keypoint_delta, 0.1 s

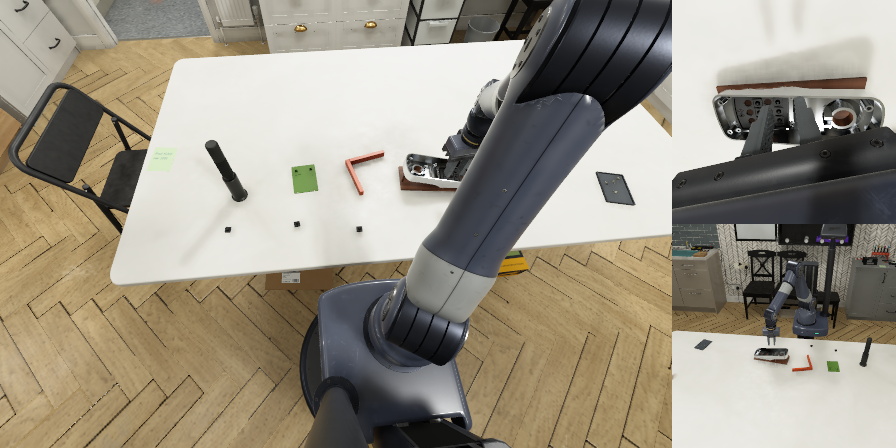R 327 583 474, 0 100 2, -98 1 -20, 26. Base. Camera 676, 0 88 47, 100 0 0

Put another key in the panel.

R456499478496500509503500489 B500500500
